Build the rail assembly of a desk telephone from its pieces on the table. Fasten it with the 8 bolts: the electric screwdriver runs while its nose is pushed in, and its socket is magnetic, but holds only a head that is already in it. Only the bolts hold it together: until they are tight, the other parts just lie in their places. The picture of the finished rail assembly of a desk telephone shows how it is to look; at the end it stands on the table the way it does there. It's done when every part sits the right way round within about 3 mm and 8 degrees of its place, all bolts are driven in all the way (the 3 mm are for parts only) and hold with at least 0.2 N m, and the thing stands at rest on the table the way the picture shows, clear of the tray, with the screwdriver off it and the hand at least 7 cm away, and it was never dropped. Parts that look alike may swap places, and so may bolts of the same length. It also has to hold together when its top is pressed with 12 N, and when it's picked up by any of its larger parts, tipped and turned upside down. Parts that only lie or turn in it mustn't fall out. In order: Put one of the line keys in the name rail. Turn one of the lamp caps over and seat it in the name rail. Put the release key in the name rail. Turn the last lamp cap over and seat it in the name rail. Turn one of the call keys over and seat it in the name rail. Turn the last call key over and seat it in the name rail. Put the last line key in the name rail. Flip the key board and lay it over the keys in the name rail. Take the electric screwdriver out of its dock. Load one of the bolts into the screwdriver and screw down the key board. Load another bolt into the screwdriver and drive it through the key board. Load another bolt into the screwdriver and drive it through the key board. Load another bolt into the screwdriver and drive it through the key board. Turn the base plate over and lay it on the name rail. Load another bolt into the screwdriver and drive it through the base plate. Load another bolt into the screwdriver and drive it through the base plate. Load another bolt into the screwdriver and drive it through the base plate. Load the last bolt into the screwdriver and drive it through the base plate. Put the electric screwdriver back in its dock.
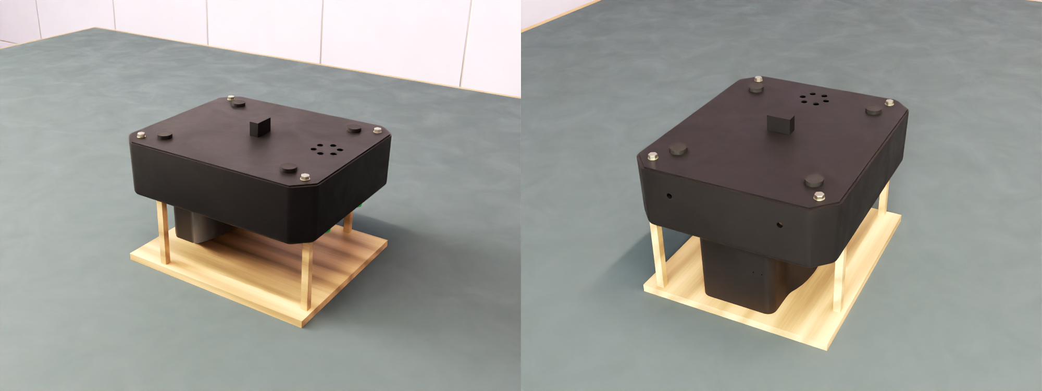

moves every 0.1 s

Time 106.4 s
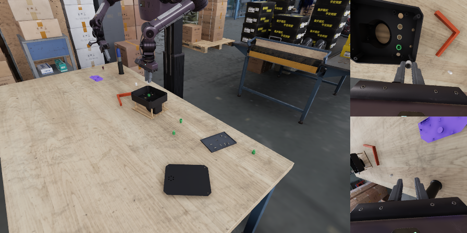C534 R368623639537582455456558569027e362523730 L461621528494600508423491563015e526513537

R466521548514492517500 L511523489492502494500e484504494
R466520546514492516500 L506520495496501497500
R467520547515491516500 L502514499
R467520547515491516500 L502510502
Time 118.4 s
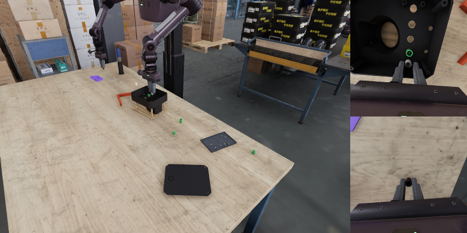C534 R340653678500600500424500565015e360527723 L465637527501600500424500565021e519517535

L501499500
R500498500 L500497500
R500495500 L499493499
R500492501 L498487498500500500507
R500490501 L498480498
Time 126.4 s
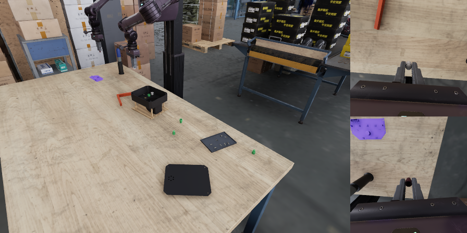C534 R340613678500600500424500565015e366512739 L427621595500600499437501578015e468528540

R500473499 L501486500
R500481499 L501494500e497492499
R501487499
hold
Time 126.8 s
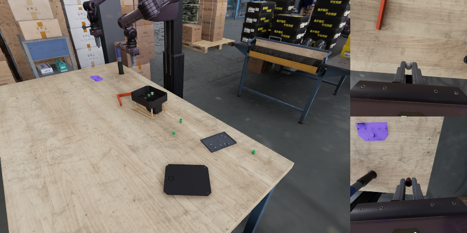C534 R339606678500600500424500565015e368510740 L427619595501600499437501578015e466523540

R502498500
hold
R501499500
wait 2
B500504500
B500511500
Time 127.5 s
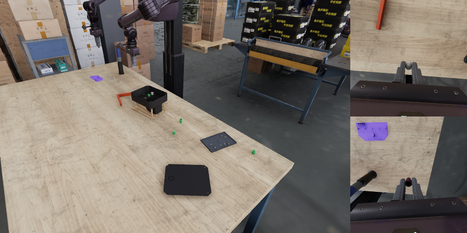C534 R339606678500600500424500565015e368510740 L427619595501600499437501578015e467523539

B500519500
B500526500
B499533500
B499541500
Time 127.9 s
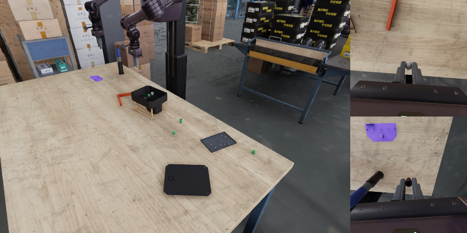C534 R347606669500600500424500565015e375510732 L434619587501600499437501578015e474523530

L502499500 B499546500
B499551499
B499556499
B499561500
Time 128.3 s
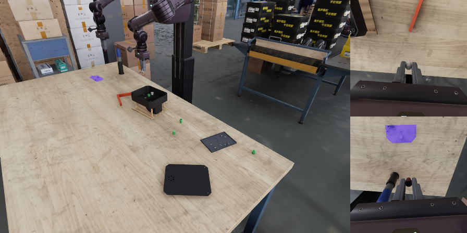C534 R361606652500600500424500565015e390510714 L449619569501600499437501578015e488523513

B499564500
B499566500
B499568500
B499569500
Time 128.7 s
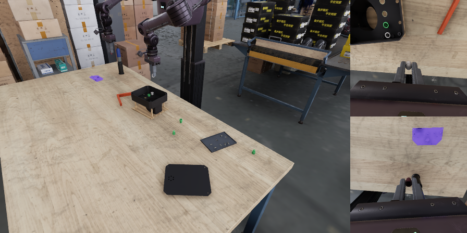C534 R380606629500600500424500565015e409510692 L468619546500600499437501578015e507523491

B499569499
B499568499
B499566500
B499563500
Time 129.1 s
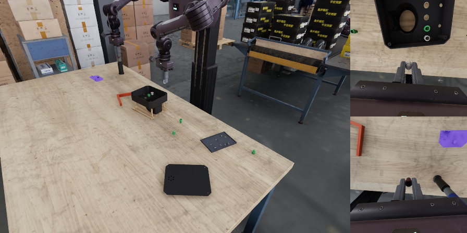C534 R400606606500600500424500565015e428510669 L488619523500600499437501578015e526523467

B499560500
B499556500
B500551500
B500546499
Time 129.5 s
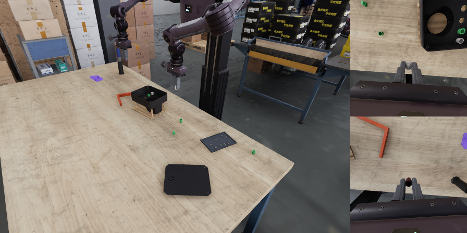C534 R416606587500600501424500565015e445510649 L504619504500600499437501578015e542523448

B499539499
B499532500
B500526500
B500518500
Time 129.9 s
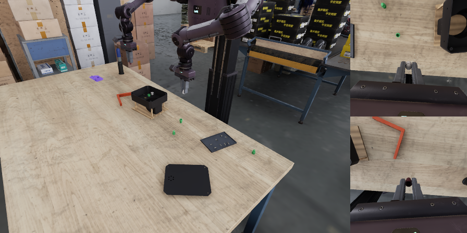C534 R426606575500600501424499565015e454510638 L513619492500600499437501578015e552523436

B500510500
hold
hold
hold
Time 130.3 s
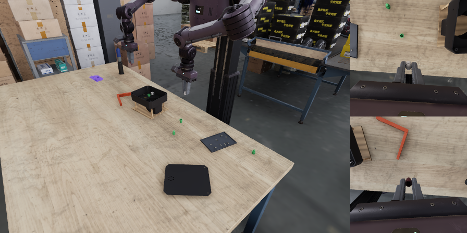C534 R427606573500600501424500565015e456510636 L515619490500600499437501578015e554523434

hold
hold
hold
hold
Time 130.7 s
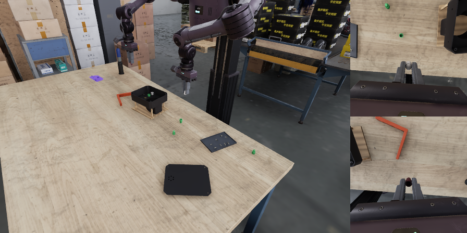C534 R427606573500600500424500565015e456510636 L515619490500600499437501578015e554523434

hold
hold
hold
hold
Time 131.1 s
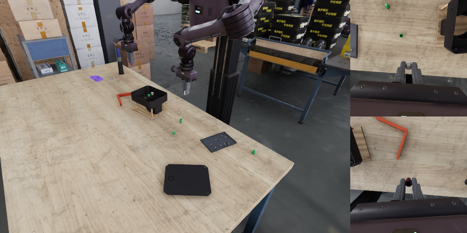C534 R427606573500600500424500565015e456510636 L515619490500600499437501578015e554523434

hold
hold
hold
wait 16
R503500497
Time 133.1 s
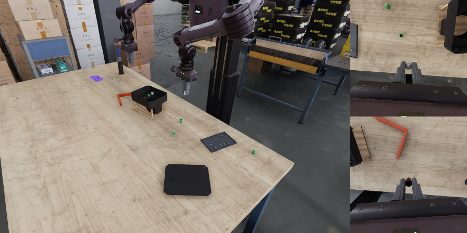C534 R427606573500600500424500565015e456510636 L515619490500600499437501578015e554523434

R505501492499500501500
R510502483
R515504475498500502500
R519506465497500503500
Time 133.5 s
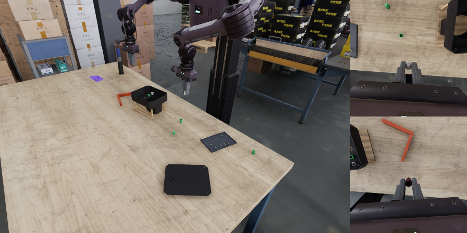C534 R431608566498600499424500565015e454511633 L515619490500600499437501578015e554523434

R522507457497500503500
R524507455497499503500
R523508455496499503500
R524507454495500504500e485510466
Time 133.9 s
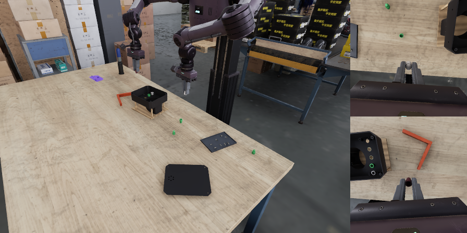C534 R440611547494600494423499564015e447516621 L515619490500600499437501578015e554523434

R525507453496500504500
R525506453496500503500
R524507455496500503500
R520509463497500503500
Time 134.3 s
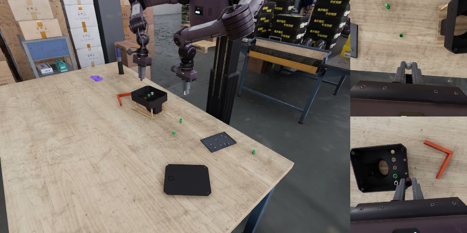C534 R451615526489599488424499565015e442522603 L515619490500600499437501578015e553524434

R516511471497500502500
R510512482
R505511492499500501500
R503509497e501502493
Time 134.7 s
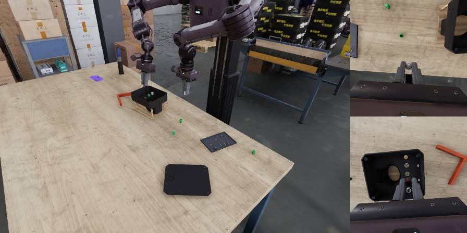C534 R456620517487598485424499565015e442527594 L515619490500600499437501578015e553524434

R501506499
R501503500
hold
hold
hold
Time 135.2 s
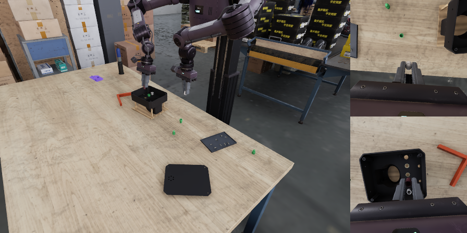C534 R456622517486598485424499565015e442527593 L515619490500600499437501578015e553523434

hold
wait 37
R500501500
R500504499
R501510498499500501500
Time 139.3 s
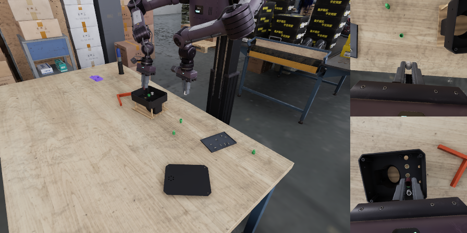C534 R455624516486598485424499565015e442527593 L515619490500600499437501578015e553523434

R501514497
R501515497499500501500
R502515498
R502514500
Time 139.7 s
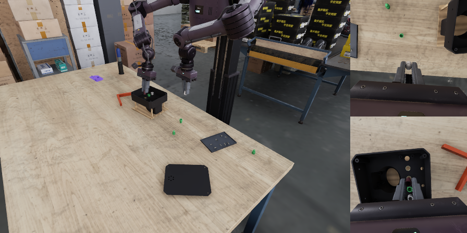C534 R456631515485598484424499565015e443531592 L515619490500600499437501578015e553523434

R501512501
R500509502
R501505501
hold
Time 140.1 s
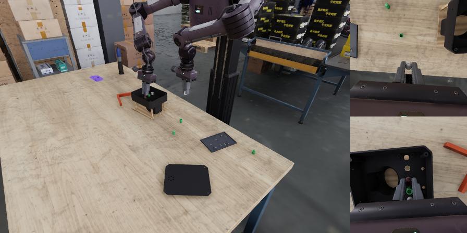C534 R456635516485598484424499565015e444533591 L515619490500600499437501578015e553523434

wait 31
R501500500
hold
R501501499
R501503499
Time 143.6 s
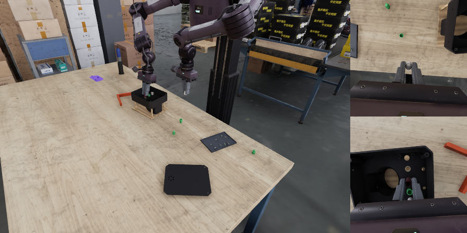C534 R455635515485598484424499565015e444533591 L515619490500600499437501578015e553523434

R501503500
R501502501
R501501501
R501501501
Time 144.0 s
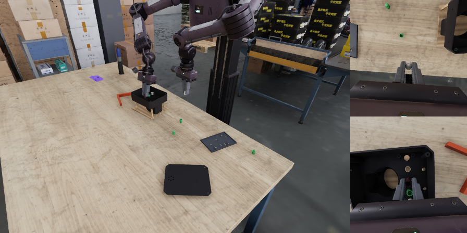C534 R455636515485598484424499565015e444534591 L515619490500600499437501578015e553523434

hold
R501501502
R502501502500500499500
hold
R502501502501500499500
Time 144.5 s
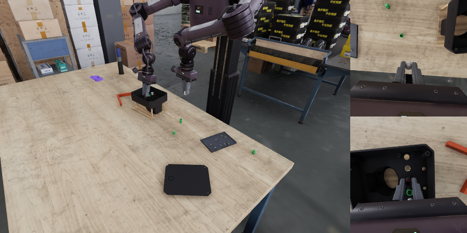C534 R456637516486598484424500565015e444534591 L515619490500600499437501578015e553523434

R501500501503500498500
R500500500505500496500
R500500499505500495500e498498484
R500499499506500495500
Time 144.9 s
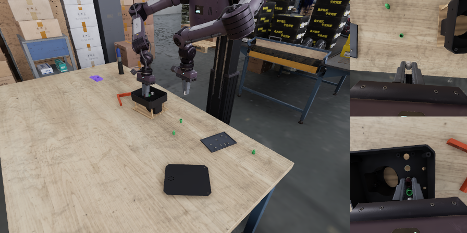C534 R456637516492599490424500565015e444534587 L515619490500600499437501578015e553523434

R500499499506500496500
R501500499505500496500
R500500499505500496500
R500501499
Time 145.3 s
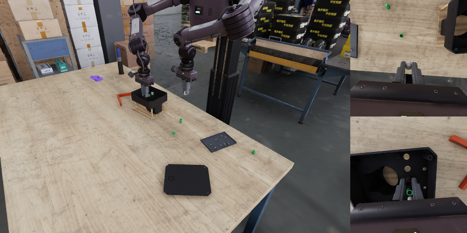C534 R455637515499600499424500564015e444534581 L515619490500600499437501578015e553524434

R500502499
R501504499500500500500
R501504499
R500503499
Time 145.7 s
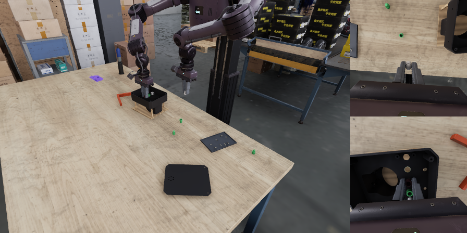C534 R455639515499600500424499565015e445535580 L515619490500600499437501578015e553524434

hold
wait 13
R501500499499500500514
R501500499499500500507
hold
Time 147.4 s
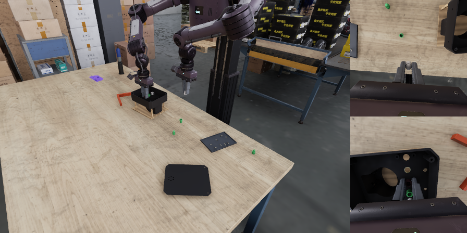C534 R455639515500600500424500564015e445535580 L515619490500600499437501578015e553524434

R501500499499500501500
hold
hold
R501498501 L500499502501500501500
